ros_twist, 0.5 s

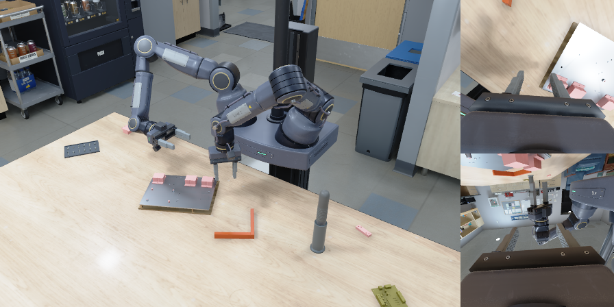R 351 -198 167, 0 100 0, -100 0 0, 79. L 336 7 84, 0 0 -100, 73 -68 0, 55. Base. Camera 1331 799 1007, -66 -51 -54, -60 80 -2

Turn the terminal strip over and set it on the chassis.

right_twist: {linear: {x: 0.000, y: 0.000, z: -0.001}, angular: {x: 0.00, y: 0.00, z: 0.00}}
right_gripper: {position: 0.079}
left_twist: {linear: {x: -0.045, y: 0.219, z: -0.009}, angular: {x: 0.00, y: 0.00, z: 0.87}}
left_gripper: {position: 0.065}
cmd_vel: {linear: {x: 0.000, y: 0.000}, angular: {z: 0.000}}
